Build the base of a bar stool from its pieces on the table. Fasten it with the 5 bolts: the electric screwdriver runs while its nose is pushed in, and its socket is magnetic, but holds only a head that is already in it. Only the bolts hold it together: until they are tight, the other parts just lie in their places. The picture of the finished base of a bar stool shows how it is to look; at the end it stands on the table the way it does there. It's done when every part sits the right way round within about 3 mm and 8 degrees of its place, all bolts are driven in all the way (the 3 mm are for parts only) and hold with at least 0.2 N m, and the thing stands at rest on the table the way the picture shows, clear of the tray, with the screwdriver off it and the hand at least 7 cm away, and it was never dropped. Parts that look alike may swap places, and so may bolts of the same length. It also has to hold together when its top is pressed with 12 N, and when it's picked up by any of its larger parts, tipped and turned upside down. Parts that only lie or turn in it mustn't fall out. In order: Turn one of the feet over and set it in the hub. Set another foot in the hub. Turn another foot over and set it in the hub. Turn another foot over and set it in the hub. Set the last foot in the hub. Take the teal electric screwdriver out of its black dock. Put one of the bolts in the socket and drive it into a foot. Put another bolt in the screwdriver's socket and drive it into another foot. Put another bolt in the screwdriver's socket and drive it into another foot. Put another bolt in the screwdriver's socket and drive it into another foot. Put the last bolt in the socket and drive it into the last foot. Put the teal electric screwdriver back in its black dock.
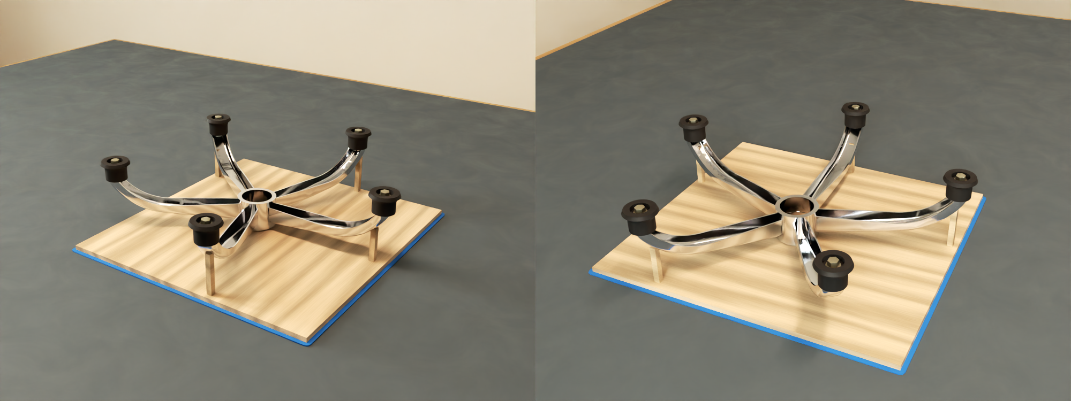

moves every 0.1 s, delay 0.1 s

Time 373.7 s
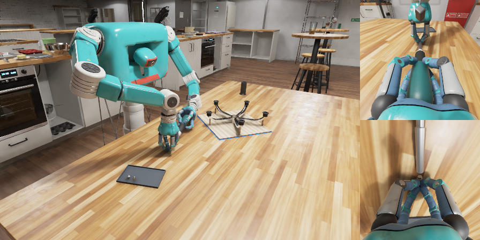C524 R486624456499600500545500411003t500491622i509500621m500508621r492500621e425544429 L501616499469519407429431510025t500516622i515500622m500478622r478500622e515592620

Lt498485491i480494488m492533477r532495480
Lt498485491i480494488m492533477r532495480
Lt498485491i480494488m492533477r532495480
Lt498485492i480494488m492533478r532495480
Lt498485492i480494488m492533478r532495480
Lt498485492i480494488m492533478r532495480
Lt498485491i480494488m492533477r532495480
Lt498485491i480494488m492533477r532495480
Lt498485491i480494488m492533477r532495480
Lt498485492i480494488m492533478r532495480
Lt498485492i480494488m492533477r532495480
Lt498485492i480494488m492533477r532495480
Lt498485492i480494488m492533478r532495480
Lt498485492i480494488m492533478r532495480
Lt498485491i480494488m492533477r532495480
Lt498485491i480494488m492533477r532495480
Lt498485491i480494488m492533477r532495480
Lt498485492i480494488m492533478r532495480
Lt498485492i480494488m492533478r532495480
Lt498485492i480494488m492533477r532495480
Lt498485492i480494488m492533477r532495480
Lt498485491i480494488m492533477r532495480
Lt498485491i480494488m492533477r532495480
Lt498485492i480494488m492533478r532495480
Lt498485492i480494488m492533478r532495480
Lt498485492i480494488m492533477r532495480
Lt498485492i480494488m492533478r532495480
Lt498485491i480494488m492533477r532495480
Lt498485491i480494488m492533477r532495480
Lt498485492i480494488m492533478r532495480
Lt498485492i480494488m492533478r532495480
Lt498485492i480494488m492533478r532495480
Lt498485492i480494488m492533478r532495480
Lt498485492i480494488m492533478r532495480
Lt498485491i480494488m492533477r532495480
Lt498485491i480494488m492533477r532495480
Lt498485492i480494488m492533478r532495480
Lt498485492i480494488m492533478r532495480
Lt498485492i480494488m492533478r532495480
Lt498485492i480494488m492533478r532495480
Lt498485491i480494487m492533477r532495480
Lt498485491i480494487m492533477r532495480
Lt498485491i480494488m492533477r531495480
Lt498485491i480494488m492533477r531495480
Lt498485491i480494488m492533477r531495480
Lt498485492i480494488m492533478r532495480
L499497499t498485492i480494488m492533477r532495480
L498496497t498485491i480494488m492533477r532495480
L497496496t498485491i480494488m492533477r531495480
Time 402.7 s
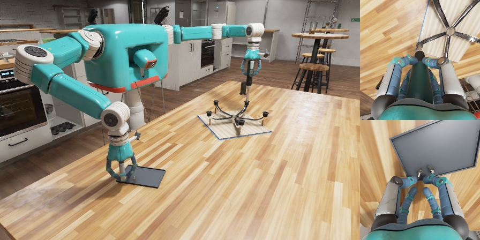C524 R451619405500600500527500404021t500483623i517500623m500517623r483500623e389531422 L591568553503600497478498402024t500516622i515500622m500478622r478500622e555519618

L500505502t498485491i480494488m492532478r532494479
Lt498485491i480494488m492532478r532494479
Lt498485491i480494488m492532478r532494479
Lt498485492i480494488m492532479r532494480
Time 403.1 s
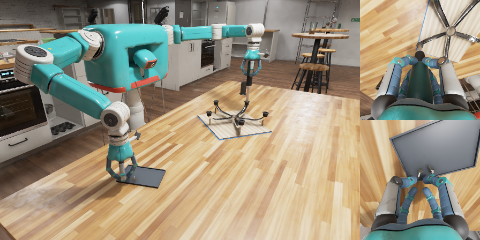C524 R451618405500600500527500404021t500483623i517500623m500517623r483500623e389531422 L591568554502600497478498403024t500516622i515500622m500478622r478500622e555519618

Lt498485492i480494488m492532479r532494480
L500505501t498485491i480493488m492532478r532494479
Lt498485491i480493488m492532478r532494479
Lt498485491i480493488m492532478r532494479
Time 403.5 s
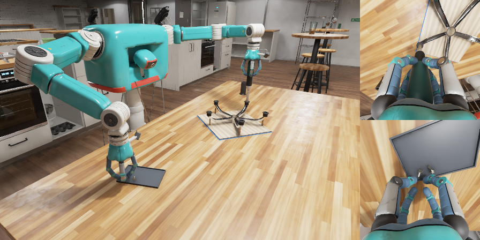C524 R451618405500600500527500404021t500483623i517500623m500517623r483500623e389531422 L592568554502600497478498403024t500516622i515500622m500478622r478500622e555519618

Lt498485491i480493488m492532478r532494480
Lt498485491i480493488m492532478r532494480
L500505501t498485492i480493488m492532479r532494480
Lt498485491i480493487m492532478r532494479
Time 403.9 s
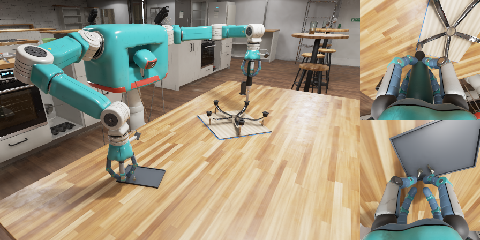C524 R451618405500600500527500404021t500483623i517500623m500517623r483500623e389531422 L592568554502600497478498403024t500516622i515500622m500478622r478500622e555519618

Lt498485491i480493488m492532478r532494479
Lt498485491i480493488m492532478r532494480
L499505501t498485491i480493488m492532478r532494480
Lt498485491i480493488m492532478r532494480
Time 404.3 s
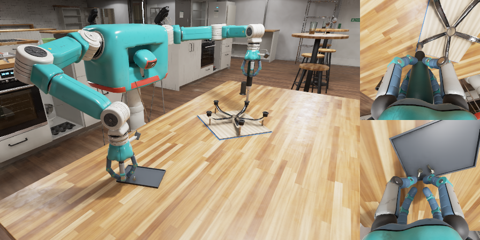C524 R451618405500600500527500404021t500483623i517500623m500517623r483500623e389531422 L592569554502600497478498403024t500516622i515500622m500478622r478500622e555519618

Lt498485491i480493488m492532478r532494479
L500505501t498485491i480493488m492532478r532494479
Lt498485491i480493488m492532478r532494479
Lt498485491i480493488m492532478r532494480
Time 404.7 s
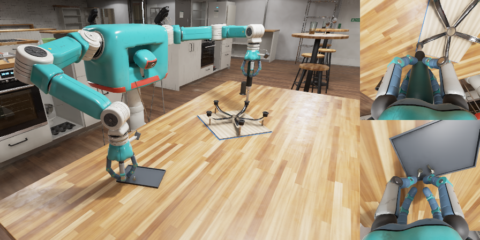C524 R451618405500600500527500404021t500483623i517500623m500517623r483500623e389531422 L592569554502600497478498403024t500516622i515500622m500478622r478500622e555519618

Lt498485491i480493488m492532478r532494480
Lt498485492i480493488m492532479r532494480
Lt498485492i480493488m492532479r531494481
Lt498485491i480493488m492532478r532494480
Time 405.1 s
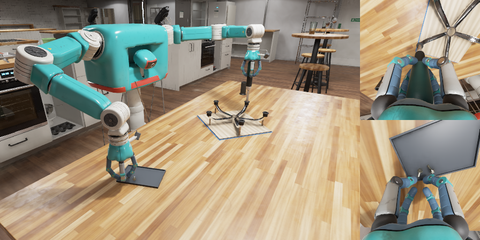C524 R451618405500600500527500404021t500483623i517500623m500517623r483500623e389531422 L592569554502600497478498402025t500516622i515500622m500478622r478500622e555519618

Lt498485491i480493488m492532478r532494479
R500499500 Lt498485492i480493488m492532479r532494480e500511501
Lt498485491i480493488m492532478r532494480
L500504501500499500500t498485491i480493488m492532478r532494480
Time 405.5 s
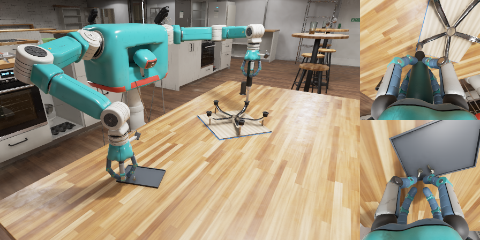C524 R451618405500600500527500404021t500483623i517500623m500517623r483500623e389531422 L592569554502600497478498403025t500516622i515500622m500478622r478500622e555521618

L499503501500497500500t498485491i480493488m492532478r532494480
L500502502500495500500t498485491i480493488m492532478r531494480
L500501502500494501500t498485492i480493488m492532479r532494480
L500499501500495501500t498485491i480493488m492532478r532494480
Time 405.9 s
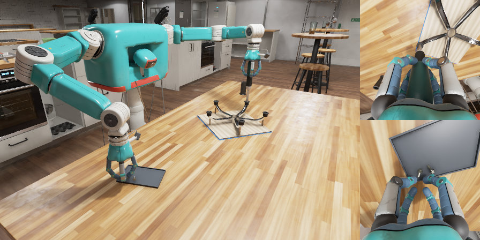C524 R451619405500600500527500404021t500483623i517500623m500517623r483500623e390531422 L592569554503600498483498402025t500516622i515500622m500478622r478500622e555521618

L500498501500497500500t498484492i480493488m492532479r532494480
L500497501t498484491i480493488m492532478r532494480
L499495502t498485491i480493488m492532478r531494480
L499494501t498484491i480493488m492532478r531494480
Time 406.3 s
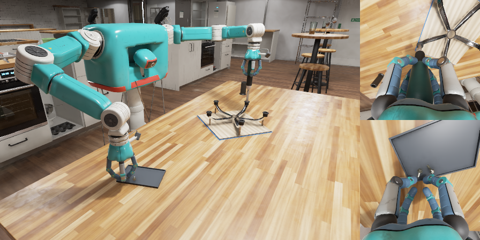C524 R451619405500600500527500404021t500483623i517500623m500517623r483500623e389531422 L592568554502600498487498401025t500516623i516500622m500478622r478500622e555521617

Lt498484491i480493488m492532478r531494480
L499494501t498484491i480493487m492532478r531494480
Lt498484491i480493487m492532478r531494480
Lt498484491i480493487m492532478r531494480
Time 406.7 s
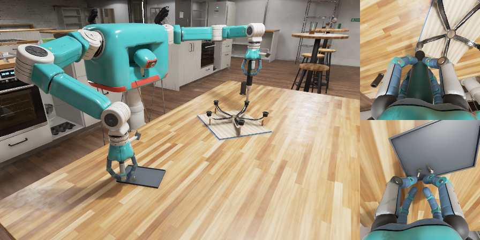C524 R451619405500600500527500404021t500483623i517500623m500517623r483500623e389531422 L592567554502600498487498401025t500516623i516500622m500478622r478500622e555521618

Lt498484491i480493488m492532479r532494480
Lt498484491i480493488m492532479r532494480
L499495501t498484491i480493488m492532479r531494480
L499494501t498484491i480493488m492532479r531494480
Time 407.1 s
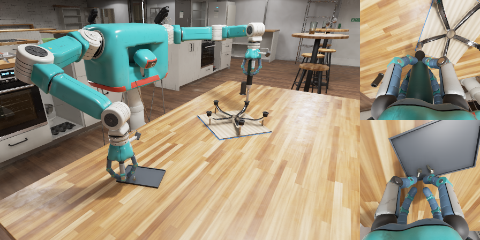C524 R451619405500600500527500404021t500483623i517500623m500517623r483500623e389531422 L592567554502600498487498401025t500516623i516500622m500478622r478500622e555520618

Lt498484491i480493488m492532479r532494480
Lt498484491i480493488m492532479r532494480
L499497500t498484491i480493488m492532479r532494480
Lt498484491i480493488m492532479r532494480
Lt498484491i480493488m492532479r532494480
Lt498484491i480493488m492532479r532494480
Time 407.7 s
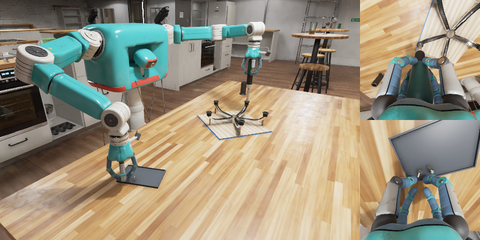C524 R451619405500600500527500404021t500483623i517500623m500517623r483500623e389531422 L592566554502600498487498401025t500516623i516500622m500478622r478500622e555520618

Lt498484491i480493488m492532479r532494480
Lt498484491i480493488m492532479r532494480
L499491501t498484491i480493488m492532479r532494480
L498482502t498484491i480493488m492532479r532494480
L498477501t498484491i480493488m492532479r532494480
L498477499t498484491i480493488m492532479r532494480
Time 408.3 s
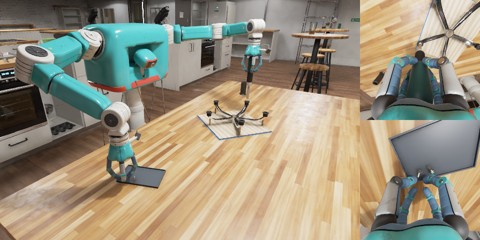C524 R451619405500600500527500404021t500483623i517500623m500517623r483500623e389531422 L592562554502600498487498401025t500516623i516500622m500478622r478500622e555519618

L498484499t498484491i480493488m492532479r532494480
L498492500t498484491i480493488m492532479r532494480
Lt498484491i480493488m492532479r532494480
Lt498484491i480493488m492532479r532494480
Lt498484491i480493488m492532479r532494480
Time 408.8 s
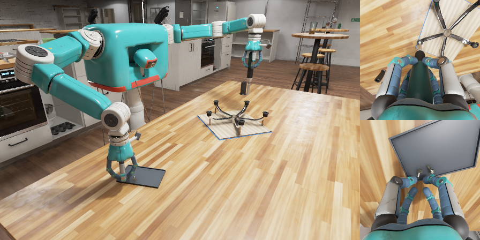C524 R451619405500600500527500404021t500483623i517500623m500517623r483500623e389531422 L591557554502600498487498401025t500516623i516500622m500478622r478500622e555516617

Lt498484491i480493488m492532479r532494480
Lt498484491i480493488m492532479r532494480
Lt498484491i480493488m492532479r532494480
Lt498484491i480493488m492532479r532494480
Lt498484491i480493488m492532479r532494480
Lt498484491i480493488m492532479r532494480
Lt498484491i480493488m492532479r532494480
Lt498484491i480493488m492532479r532494480
Lt498484491i480493488m492532479r532494480
Lt498484491i480493488m492532479r532494480
Lt498484491i480493488m492532479r532494480
Lt498484491i480493488m492532479r532494480
Lt498484491i480493488m492532479r532494480
Lt498484491i480493488m492532479r532494480
Lt498484491i480493488m492532479r532494480
Lt498484491i480493488m492532479r532494480
Lt498484491i480493488m492532479r532494480
Lt498484491i480493488m492532479r532494480
Lt498484491i480493488m492532479r532494480
Lt498484491i480493488m492532479r532494480
Lt498484491i480493488m492532479r532494480
Lt498484491i480493488m492532479r532494480
Lt498484491i480493488m492532479r532494480
Lt498484491i480493488m492532479r532494480
Lt498484491i480493488m492532479r532494480
Lt498484491i480493488m492532479r532494480
Lt498484491i480493488m492532479r532494480
Lt498484491i480493488m492532479r532494480
Lt498484491i480493488m492532479r532494480
Lt498484491i480493488m492532479r532494480
Lt498484491i480493488m492532479r532494480
Lt498484491i480493488m492532479r532494480
Lt498484491i480493488m492532479r532494480
Lt498484491i480493488m492532479r532494480
Lt498484491i480493488m492532479r532494480
Lt498484491i480493488m492532479r532494480
Lt498484491i480493488m492532479r532494480
Lt498484491i480493488m492532479r532494480
Lt498484491i480493488m492532479r532494480
Lt498484491i480493488m492532479r532494480
Lt498484491i480493488m492532479r532494480
Lt498484491i480493488m492532479r532494480
Lt498484491i480493488m492532479r532494480
Lt498484491i480493488m492532479r532494480
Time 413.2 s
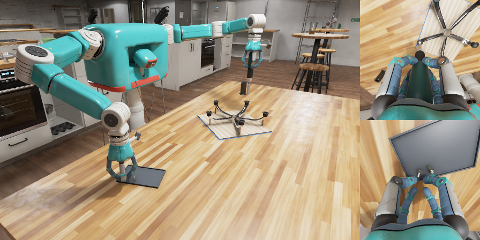C524 R451619405500600500527500404021t500483623i517500623m500517623r483500623e389531422 L591557554502600498487498401025t500516623i516500622m500478622r478500622e555516617

Lt498484491i480493488m492532479r532494480
Lt498484491i480493488m492532479r532494480
Lt498484491i480493488m492532479r532494480
Lt498484491i480493488m492532479r532494480
Lt498484491i480493488m492532479r532494480
Lt498484491i480493488m492532479r532494480
Lt498484491i480493488m492532479r532494480
Lt498484491i480493488m492532479r532494480
Lt498484490i480493487m492532479r532494479
Lt498484490i480493487m492532479r532494479
Lt498484491i480493488m492532479r532494480
Lt498484491i480493488m492532479r532494480
Lt498484491i480493488m492532479r532494480
Lt498484491i480493488m492532479r532494480
Lt498484490i480493487m492532479r532494479
R499498501 Lt498484490i480493487m492532479r532494479
R500498502 Lt498484491i480493488m492532479r532494480
R501499503 Lt498484491i480493488m492532479r532494480
R501499504 Lt498484491i480493488m492532479r532494480
R501499505 Lt498484491i480493488m492532479r532494479
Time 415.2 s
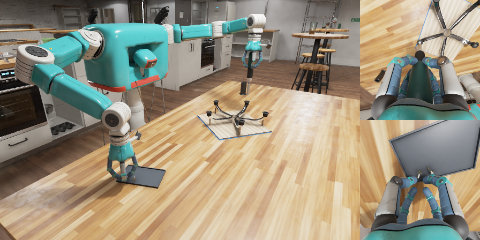C524 R452619405500600500527500404021t500483623i517500623m500517623r483500623e390531422 L591557554502600498487498401025t500516622i516500622m500478622r478500622e555516617

R501500505500499500500 Lt498484491i480493488m492532479r532494479
R501500506 Lt498484491i480493488m492532479r532494480
R501500506 Lt498484491i480493488m492532479r532494480
R501500505 Lt498484491i479493488m492532479r532494480
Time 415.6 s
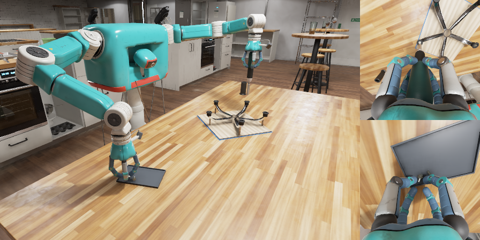C524 R452620408500600500528500404021t500483623i517500623m500517623r483500623e390532422 L591557554502600498487498401025t500516622i516500622m500478622r478500622e555516617

R500499505 Lt498484491i479493488m492532479r532494479
R500499506500499500500 Lt498484491i479493487m492532479r532494479
R501500505 Lt498484491i479493487m492532479r532494479
R501500505 Lt498484490i479493487m492532479r532494479
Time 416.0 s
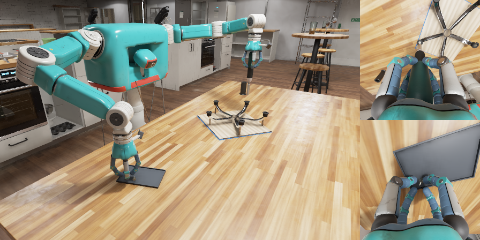C524 R453620410499600500529500404021t500483623i517500623m500517623r483500623e390532422 L591557554502600498487498401025t500516622i516500622m500478622r478500622e555516617

R501500504 Lt498484490i479493487m492532479r532494479
R500501503 Lt498484491i479493487m492532479r532494479
R500502501 Lt498484491i479493487m492532479r532494479
R500503500 Lt498484491i479493487m492532479r532494479
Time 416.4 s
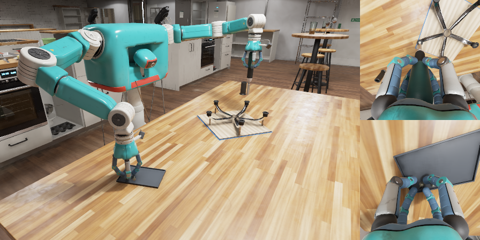C524 R454621411499600500529500404021t500483623i517500623m500517623r483500623e391533422 L591557554502600498487498401025t500516622i516500622m500478622r478500622e555516617

R499504501 Lt498484491i479493487m492532479r532494479
R499503501 Lt498484491i479493487m492532479r532494479
R499502501 Lt498484491i479493487m492532479r532494479
R499499501 Lt498484491i479493487m492532479r532494479
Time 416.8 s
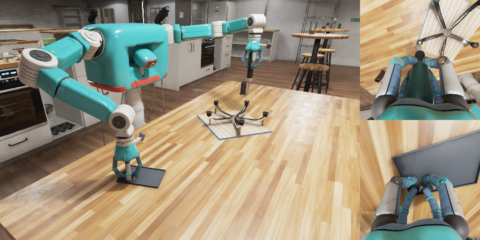C524 R454623411499600500529500404021t500483623i517500623m500517623r483500623e392534422 L591557554502600498487498401025t500516622i516500622m500478622r478500622e555516617

Lt498484491i479493487m492532479r532494479
Lt498484491i479493487m492532479r532494479
Rr499500500 Lt498484491i479493487m492532479r532494479
Rt500499500 Lt498484491i479493487m492532479r532494479
Lt498484491i479493487m492532479r532494479
Lt498484491i479493487m492532479r532494479
Ri501500500 Lt498484491i479493487m492532479r532494479
Lt498484491i479493487m492532479r532494479
Lt498484491i479493487m492532479r532494479
Rt500499501 Lt498484491i479493487m492532479r532494479
Lt498484491i479493487m492532479r532494479
Lt498484491i479493487m492532479r532494479
Lt498484491i479493487m492532479r532494479
Lt498484491i479493487m492532479r532494479
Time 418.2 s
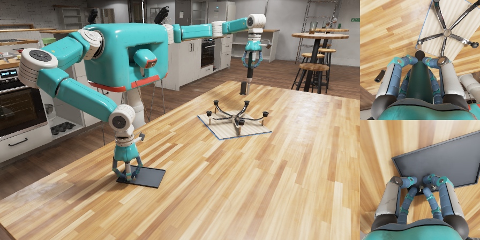C524 R454623411499600500529500404021t500483623i518500623m500518623r482500623e392534422 L591557554502600498487498401025t500516622i516500622m500478622r478500622e555516617

Lt498484491i479493487m492532479r532494479
Lt498484491i479493487m492532479r532494479
Lt498484491i479493487m492532479r532494479
R498499499 Lt498484491i479493487m492532479r532494479
Rt500505500i496500500m500495500r505500500 Lt498484491i479493487m492532479r532494479
R498499499 Lt498484491i479493487m492532479r532494479
Rt500505500i496500500r505500500 Lt498484491i479493487m492532479r532494479
Rt500505500i495500500m500495500r505500500 Lt498484491i479493487m492532479r532494479
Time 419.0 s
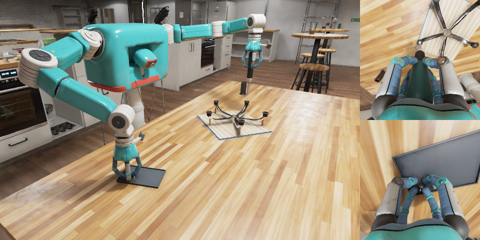C524 R453623411499600500529500404016t500486623i516500623m500515623r485500623e391534422 L591557554502600498487498401025t500516622i516500622m500478622r478500622e555516617

Rt500505500m500495500r505500500 Lt498484491i479493487m492532479r532494479
Rt500505500i495500500m500495500r505500500 Lt498484491i479493487m492532479r532494479
Rt500500499i495500500m500500499r505500500 Lt498484491i479493487m492532479r532494479
Ri500500499 Lt498484491i479493487m492532479r532494479
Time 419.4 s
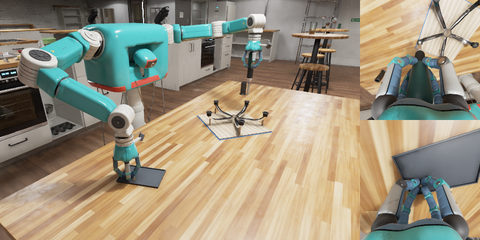C524 R453623411499600500529500404008t500490624i512500623m500511624r490500624e391534422 L591557554502600498487498401025t500516622i516500622m500478622r478500622e555516617

Rt500505498i495500497m500493497r505500497 Lt498484491i479493487m492532479r532494479
Rt500506498i494500496m500491497r506500496 Lt498484491i479493487m492532479r532494479
Ri493500497m500492497 Lt498484491i479493487m492532479r532494479
Lt498484491i479493487m492532479r532494479
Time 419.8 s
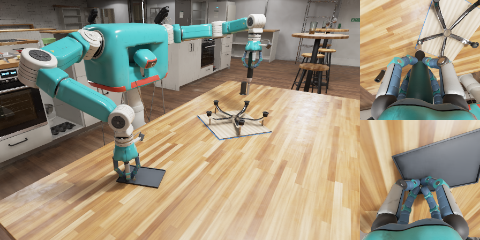C524 R453623411499600500529500404007t500491623i512500623m500511623r491500623e391534422 L591557554502600498487498401025t500516622i516500622m500478622r478500622e555516617

Lt498484491i479493487m492532479r532494479
Rr504500498 Lt498484491i479493487m492532479r532494479
Lt498484491i479493487m492532479r532494479
Rm500492496 Lt498484491i479493487m492532479r532494479
Lt498484491i479493487m492532479r532494479
Lt498484491i479493487m492532479r532494479
Rr503500498 Lt498484491i479493487m492532479r532494479
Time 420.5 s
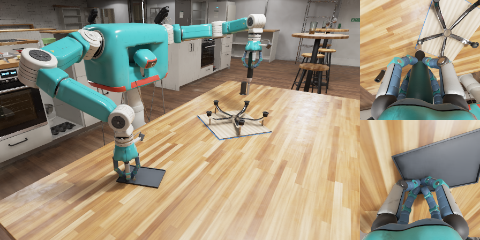C524 R453623411499600500529500404006t500492623i511500623m500511623r492500623e391534422 L591557554502600498487498401025t500516622i516500622m500478622r478500622e555516617

Lt498484491i479493487m492532479r532494479
Lt498484491i479493487m492532479r532494479
Lt498484491i479493487m492532479r532494479
Lt498484491i479493487m492532479r532494479
Lt498484491i479493487m492532479r532494479
Lt498484491i479493487m492532479r532494479
Lt498484491i479493487m492532479r532494479
Ri494501497r503500499 Lt498484491i479493487m492532479r532494479
Ri494501497 Lt498484491i479493487m492532479r532494479
Rt500505498i494501497m500491496 Lt498484491i479493487m492532479r532494479
Lt498484491i479493487m492532479r532494479
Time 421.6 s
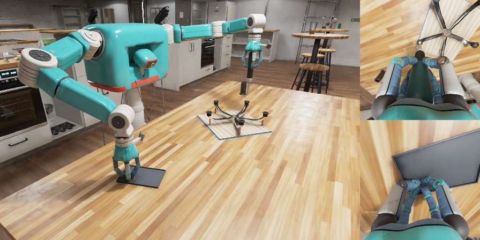C524 R453623411499600500529500404005t500492623i511500623m500511623r492500623e391534422 L591557554502600498487498401025t500516622i516500622m500478622r478500622e555516617

Ri494501497 Lt498484491i479493487m492532479r532494479
Ri494501497 Lt498484491i479493487m492532479r532494479
Ri494501497 Lt498484491i479493486m492532479r532494479
Ri494501497 Lt498484491i479493486m492532479r532494479
Ri494501497 Lt498484491i479493487m492532480r532494480
Ri494501497 Lt498484491i479493487m492532480r532494480
Ri494501497 Lt498484491i479493487m492532479r532494479
Ri494501497 Lt498484491i479493487m492533478r532494479
Ri494501497 Lt498484491i479493487m492533478r532494479
Ri494501497 Lt498484491i479493487m492532479r532494479
Ri494501497 Lt498484491i479493487m492532479r532494479
Ri494501497 Lt498484491i479493487m492532479r532494479
Ri494501497 Lt498484491i479493487m492532478r532494479
Ri494501497 Lt498484491i479493487m492532478r532494479
Ri495501497 Lt498484491i479493487m492532479r532494479
Ri495502497 Lt498484491i479493487m492532479r532494479
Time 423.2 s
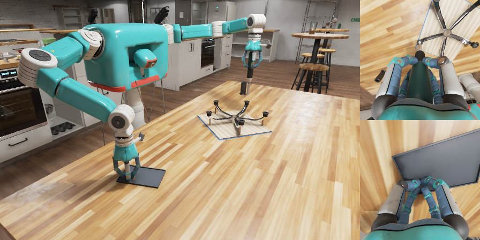C524 R453623411499600500529500404005t500492623i511500623m500511623r492500623e391534422 L591557554502600498487498401025t500516622i516500622m500478622r478500622e555516617

Ri495502497 Lt498484491i479493487m492532479r532494479
Ri495502498 Lt498484491i479493487m492532478r532494479
R500497501i495502498 L498496500499501500500t498484491i479493487m492532478r532494479
R501494502i495502498 L495493500498502500500t498484491i479493487m492532479r532494479
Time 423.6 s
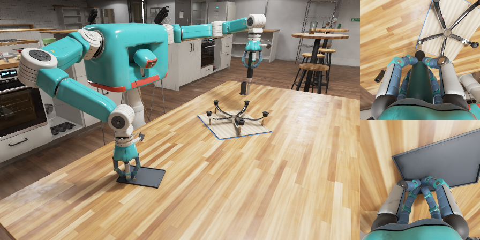C524 R453623411499600500529500404005t500492623i511500623m500511623r492500623e391534422 L591557554502600497486498401025t500516622i516500622m500478622r478500622e555516617

R505489507t500504497i494502497 L490491501496505499500t498484491i479493487m492532479r532494479
R510483515500499499500i494502497 L482489500492510499500t498484491i479493487m492532479r532494479
R516482525500498500500i494502497 L473491500487515499500t498484491i479493487m493533478r532494479
R522486536500497500500i494502498 L464496499483519499500t498484491i479493487m493533478r532494479
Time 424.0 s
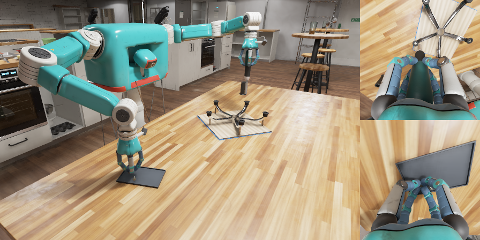C524 R457618415500600500530500405005t500493622i511500623m500511624r492500623e392532422 L586554553502599488475489404025t500516622i516500622m500478622r478500622e554516622

R526491542500497500500i494502497 L458502498481520500500t498484491i479493487m493532479r532494479
R527494543500497500500i494502497 L456507497481519500500t498484491i479493487m492532479r532494479
R529496543500496500500i494502497 L455510495482517500500t498484491i479493487m493532479r532494479
R528498544500496500500i495502498 L455513493482515501500t498484491i479493487m493533478r532494479
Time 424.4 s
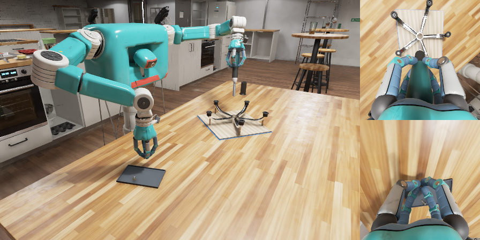C524 R468615433500600500535500406004t500493622i511500623m500511624r492500623e401535422 L568557551496592461449465422025t500516622i516500622m500478622r478500622e551521639

R528500544501496499500i495502498 L455516491482514502500t498484491i479493487m493533478r532494479
R528502544501496499500i495502498 L457519490482513502500t498484491i479493487m493532479r532494479
R527505543500496500500i494503497 L458521489483512501500t498484491i479493487m492532479r532494479
R524510539500496500500i494503497 L459524488483510501500t498484491i479493487m493532479r533494478
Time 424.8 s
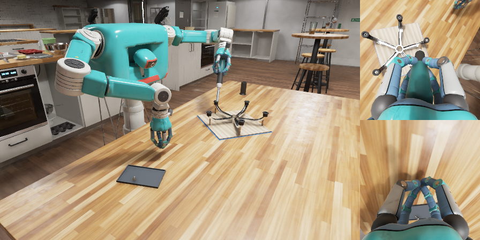C524 R481617453500600500540500409004t500493622i511500623m500511624r492500622e415541424 L548565546485578440436446446025t500516622i516500622m500478622r478500622e547529649

R520513531500496500500i494503497 L460525486483509502500t498484491i479493487m493532479r533494478
R512512519i494503497 L462526484484508502500t498484491i479493487m493532479r532494479
R505509509t500503499i494503498 L465527482484507501500t498484491i479493487m493532479r532494479
R500505503i494503498 L467528481483506501500t498484491i479493487m493532479r533494478
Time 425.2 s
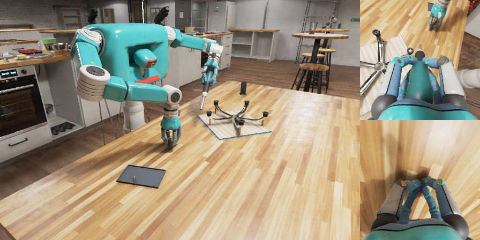C524 R489622464499600500544500410004t500493622i511500623m500511624r492500622e428547430 L531577539474561425431434470025t500516622i516500622m500478622r478500622e544543651

Ri494503497 L468530479483505500500t498484491i479493487m493532479r533494478
Ri495503497 L469532477483504500500t498484492i479493487m493532479r533494479e484544488
Rt500502499i497501498m500495497r502500499 L471532476484502500500t498484491i479493487m493532479r532494479
Rt500500499i499500500m500499500r501500500 L474532475484501499500t498484491i479493487m493532479r532494479
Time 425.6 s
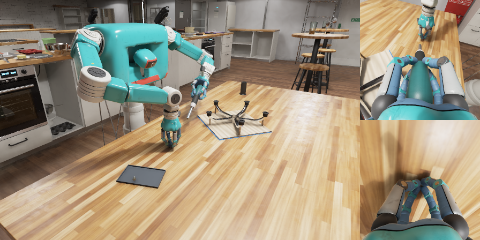C524 R489623464500600500544500410004t500493623i511500623m500510624r492500622e428548431 L518591528468540414430429492025t500516623i515500622m500478622r478500622e538562647

Rt500499500i501500500m500501500r498500500 L477532474486501499500t498485491i479493487m492532479r533494478
Rt500497500i503500500m500503500r497500500 L479532473488500499500t498485491i479493487m493532479r533494478
R499498499t500496500i504500500m500504499r495500500 L482529474490500499500t498485491i479493487m493532479r533494478
R498497496t500492500i507500500m500507499r492500500 L486523478494500499500t498485491i479493487m493532479r532494479
